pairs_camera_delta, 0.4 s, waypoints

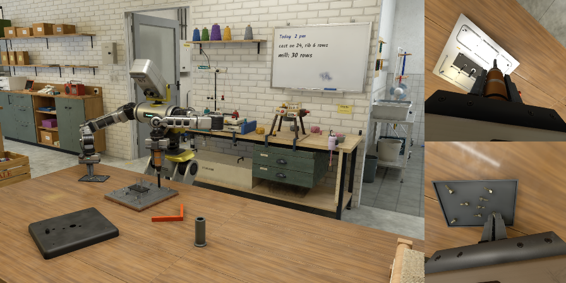R -701 192 1959, -1 97 23, -100 2 -9, 3. L -269 104 1693, 0 97 24, 98 4 -19, 36. Base. Camera 666, 0 -97 -24

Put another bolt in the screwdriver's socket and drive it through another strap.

R: position x=-1 y=+1 z=+1 rotation rx=+0.0 ry=+0.1 rz=+0.1 grip=-2 | L: position x=+0 y=+3 z=+1 rotation rx=+0.0 ry=+0.0 rz=+0.4 grip=-36 | base forward=+0 left=+0 turn_left=+0.0
